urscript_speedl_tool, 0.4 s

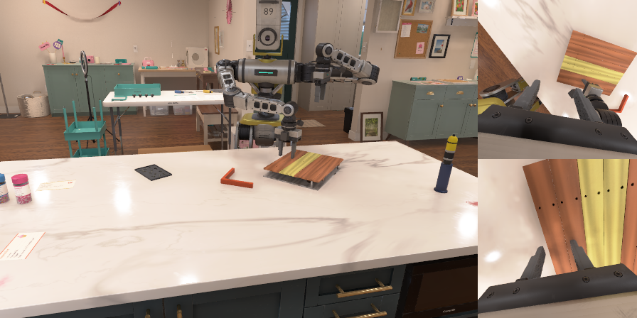R 226 507 1476, 0 100 0, 84 0 -54, 49. L 371 266 1564, 0 100 0, -49 0 -87, 66. Base. Camera 559, 1 34 94, 100 -2 0

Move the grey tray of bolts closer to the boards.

speedl(in_tool([0.000, 0.000, -0.030, 0.00, 0.00, 0.03]), a=5) # right
rq_move(140) # right
speedl(in_tool([0.000, 0.000, 0.000, 0.00, 0.00, 0.00]), a=5) # left
rq_move(102) # left
set_base([0.000, 0.000, 0.000])
